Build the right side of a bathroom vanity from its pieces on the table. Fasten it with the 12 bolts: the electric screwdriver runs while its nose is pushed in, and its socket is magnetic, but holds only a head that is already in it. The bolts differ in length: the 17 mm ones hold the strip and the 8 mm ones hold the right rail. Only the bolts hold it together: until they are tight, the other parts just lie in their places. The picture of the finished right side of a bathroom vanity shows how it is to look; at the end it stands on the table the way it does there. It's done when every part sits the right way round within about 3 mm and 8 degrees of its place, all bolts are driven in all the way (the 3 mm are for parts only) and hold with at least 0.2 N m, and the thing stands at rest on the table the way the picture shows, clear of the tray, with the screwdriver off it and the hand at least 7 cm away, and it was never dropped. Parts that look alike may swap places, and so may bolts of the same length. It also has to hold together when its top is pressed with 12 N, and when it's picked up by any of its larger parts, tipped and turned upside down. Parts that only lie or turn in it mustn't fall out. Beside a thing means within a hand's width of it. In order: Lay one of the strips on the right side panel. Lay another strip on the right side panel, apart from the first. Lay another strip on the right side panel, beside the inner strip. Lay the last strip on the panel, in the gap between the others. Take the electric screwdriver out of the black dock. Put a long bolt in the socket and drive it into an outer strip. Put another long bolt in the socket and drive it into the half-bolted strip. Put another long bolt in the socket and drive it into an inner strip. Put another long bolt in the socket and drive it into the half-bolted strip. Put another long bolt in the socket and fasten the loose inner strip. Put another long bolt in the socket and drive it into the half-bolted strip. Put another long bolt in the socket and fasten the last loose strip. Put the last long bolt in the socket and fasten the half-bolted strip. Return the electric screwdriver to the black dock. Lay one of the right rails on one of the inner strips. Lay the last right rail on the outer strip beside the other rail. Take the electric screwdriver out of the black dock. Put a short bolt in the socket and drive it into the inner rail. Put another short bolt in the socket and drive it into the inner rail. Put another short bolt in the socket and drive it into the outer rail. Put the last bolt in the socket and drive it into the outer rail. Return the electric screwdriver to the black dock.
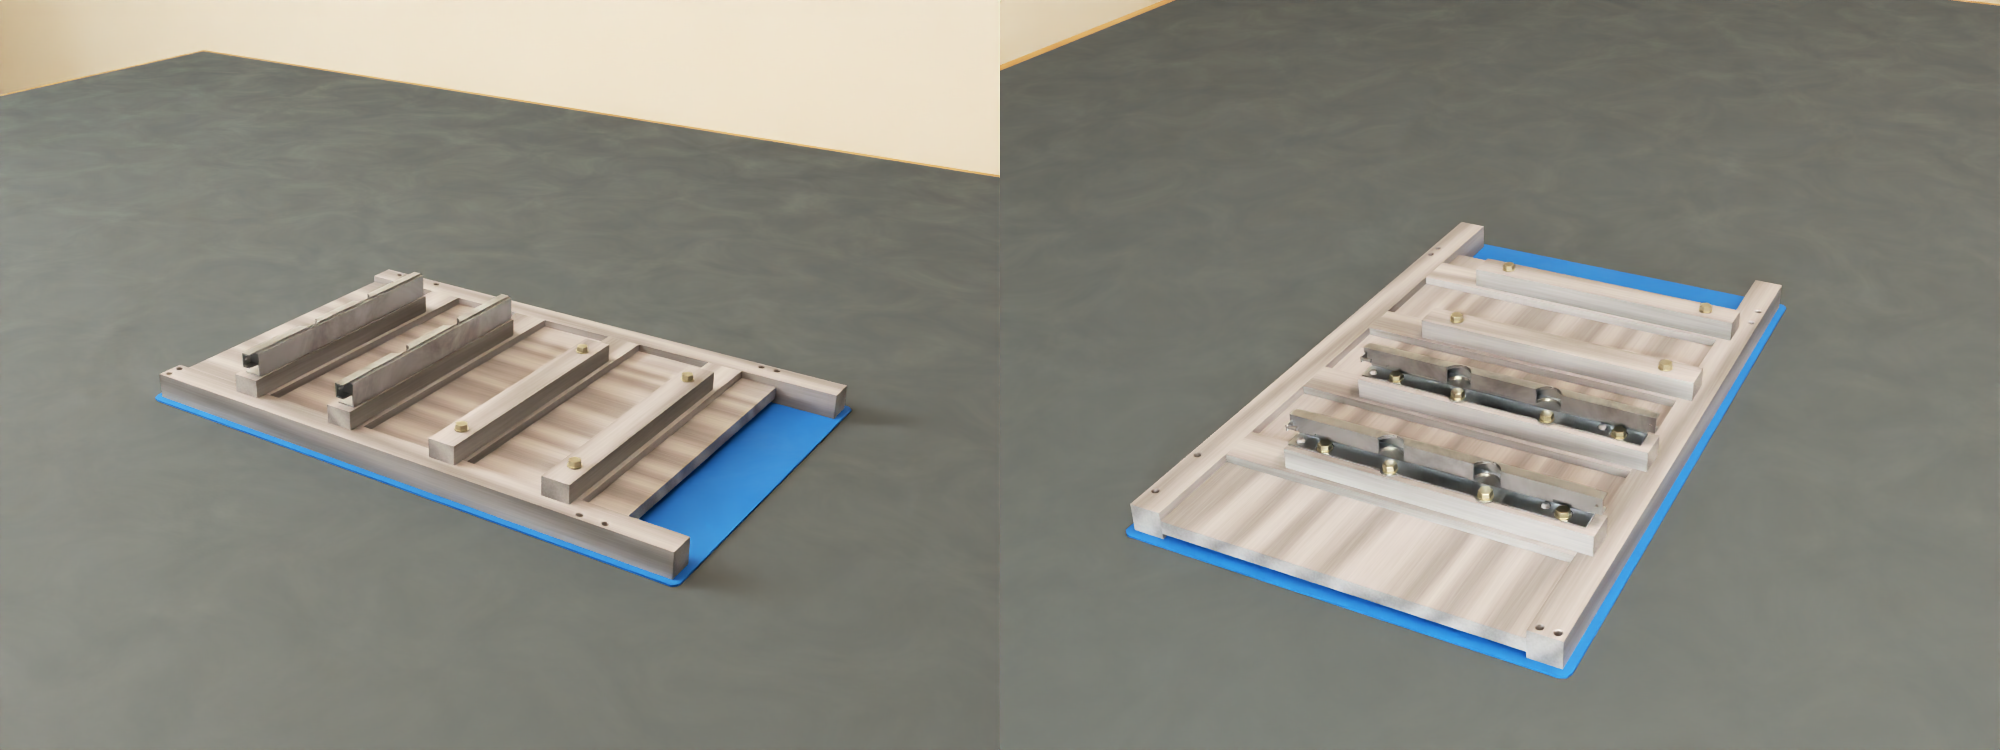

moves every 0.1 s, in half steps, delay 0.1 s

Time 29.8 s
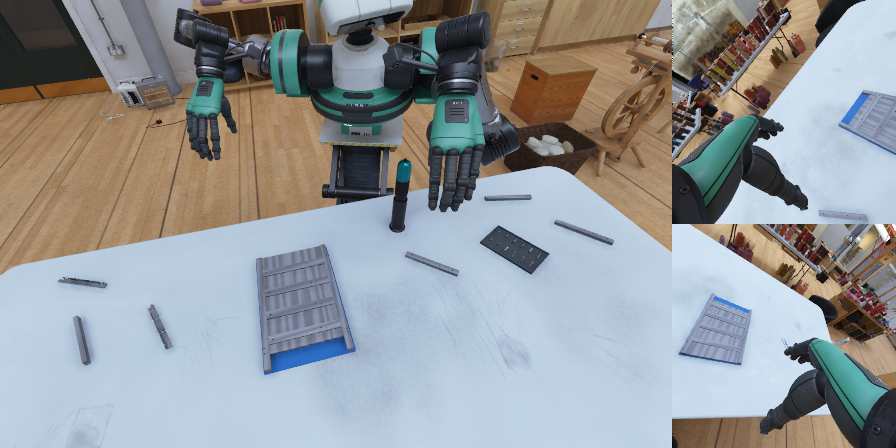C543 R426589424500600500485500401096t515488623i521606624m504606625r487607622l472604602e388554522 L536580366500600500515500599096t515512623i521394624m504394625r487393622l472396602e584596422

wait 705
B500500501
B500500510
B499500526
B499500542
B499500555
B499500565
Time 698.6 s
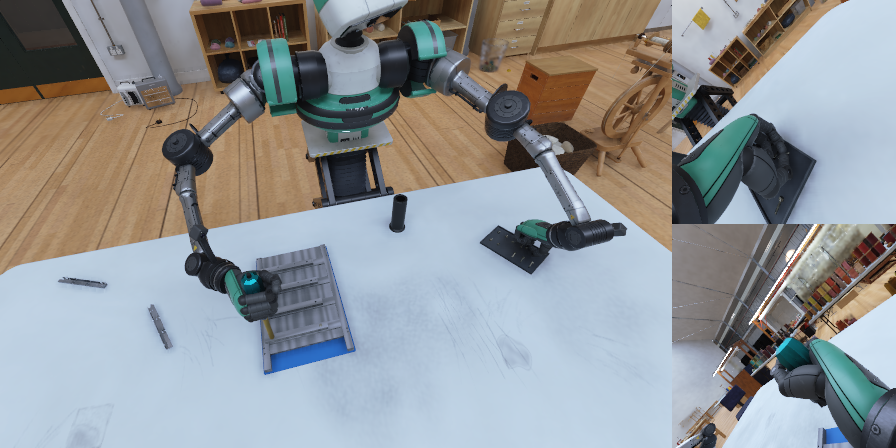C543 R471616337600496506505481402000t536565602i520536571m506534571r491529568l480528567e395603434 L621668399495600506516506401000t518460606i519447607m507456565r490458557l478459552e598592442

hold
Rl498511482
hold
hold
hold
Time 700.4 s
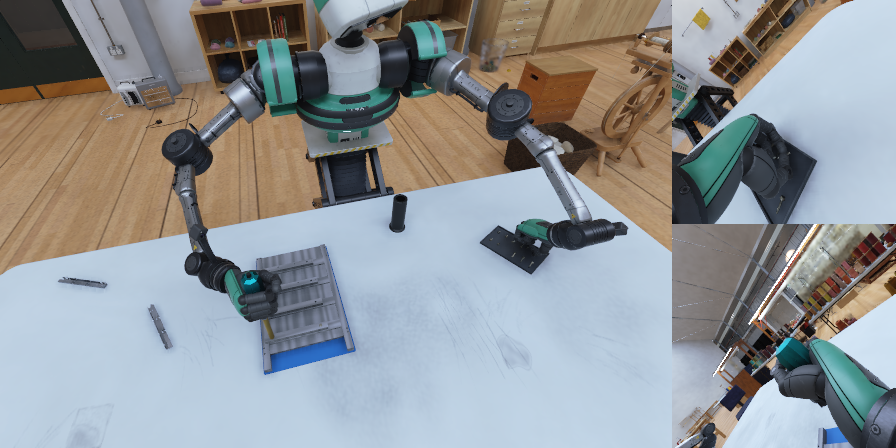C543 R471616337600496506505481402000t536565602i520536571m506534571r491529568l480528567e395603434 L621668399496600506516506401000t518460606i519447607m507456565r490458557l478459552e599590442

R496484502 L487454499497502506500
R497474500 L474450495497504509500r500501501
R500456500 L454462488495510517500m500500501l501500501
R506452508497498500500 L436478481492514523500i500502499
R522460532491492495500 L426488480491516527500
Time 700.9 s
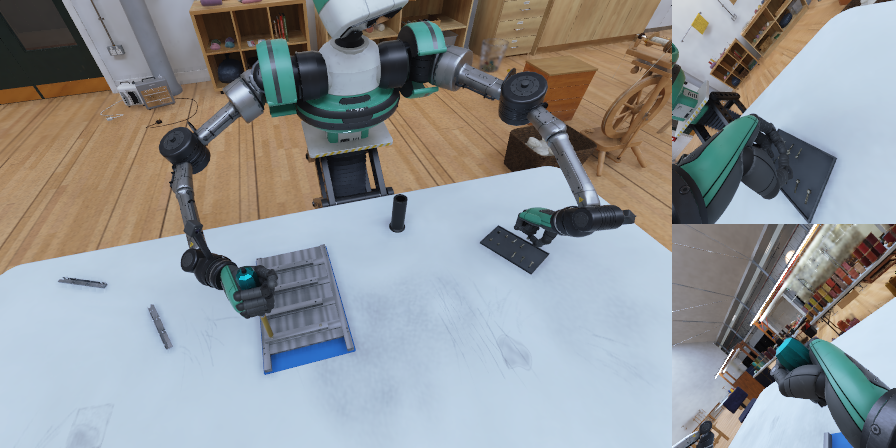C543 R470612337600494506504482402000t536565602i519536571m505534571r491529568l480528567e394601434 L617657398491600504513505401000t518460606i520447607m507456566r490458559l478459553e605582446

R537474557485486489500 L424490482493518529500
R550486576481482488500 L427490481493518529500
R554488586478480485500 L424490479491516527500
R557492588477478484500 L424490479491516527500
R556496587477478484500 L424490479490516529500e484500485
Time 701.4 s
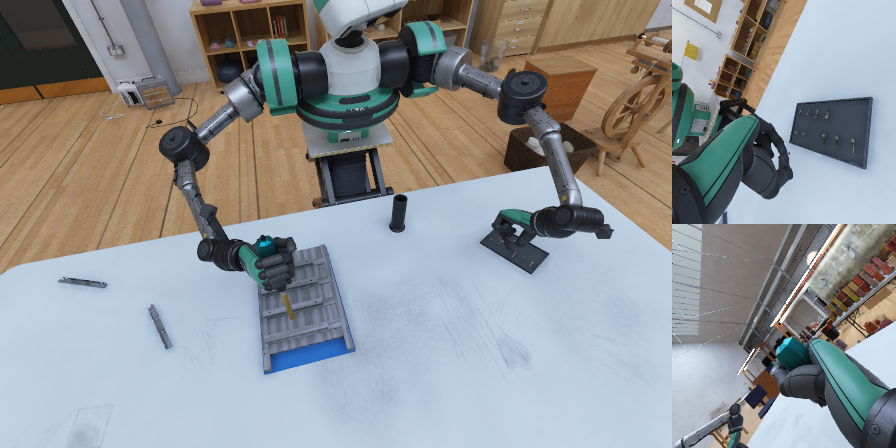C543 R479604352597486519514468406000t536565602i519536571m505534571r491529568l480528567e393603437 L595653392466594500496498400000t518460606i519447608m507456567r490459559l479459554e604581445

R557496588478478485500 L424492479491518530500
R559492590478478485500i502509483 L424492479491518527500
R559490590477478484500l499511481 L421492482491516527500
R558488587475478485500 L423490480491516527500
R558490587475478485500 L426488480493516529500
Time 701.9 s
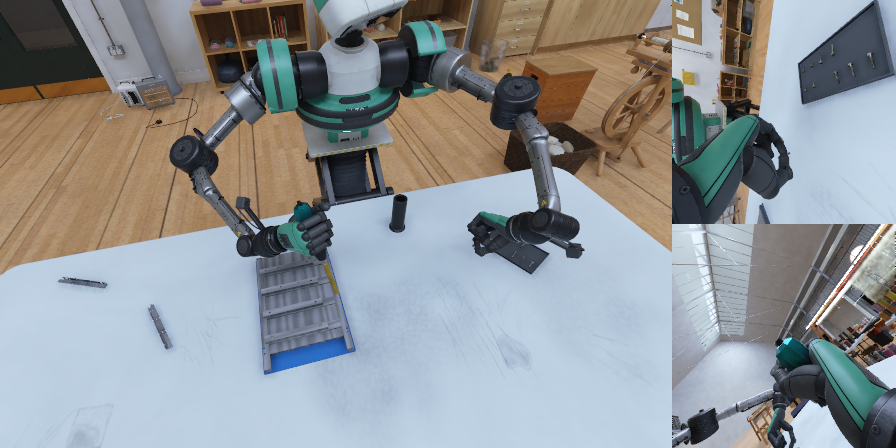C543 R494602375589478540524448418000t536565602i520536571m505534571r491529568l480528567e396611439 L574651386444583500482488402000t518460606i519447608m507456567r490459559l479459554e599583441

R557490586477478487500m499511485r499511483 L424486479493516529500
R556492587478478485500 L423490477491516527500
R556492587477478484500 L423490477491516527500
R557492588477480484500 L426490480490516526500
R558492584477480487500 L436488484491514522500
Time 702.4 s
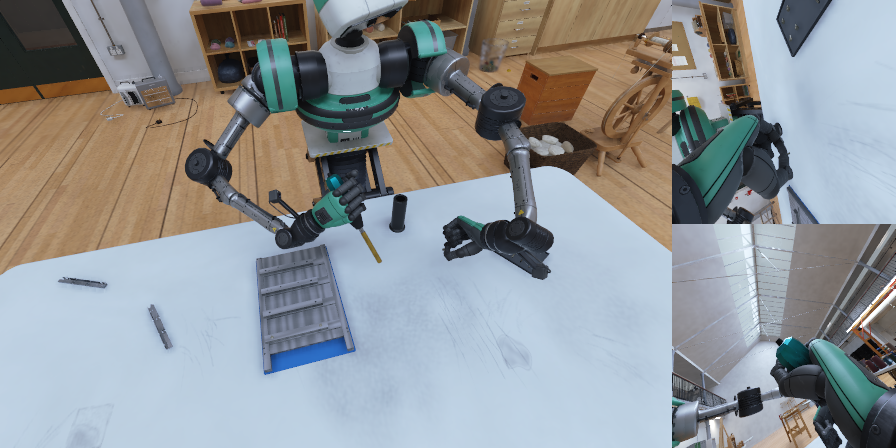C543 R509600399576476561529429436000t536565602i520536571m505534571r491529568l480528567e404619437 L553647380425566505473475407000t518460606i519447608m507456567r490459559l479459554e588586435

R559500566480482489500 L453484495495508514500
R557514539486488492500m500510484 L470484505
R544526508491494495500l498511481 L487490505
R531526490496498499500
R514516488
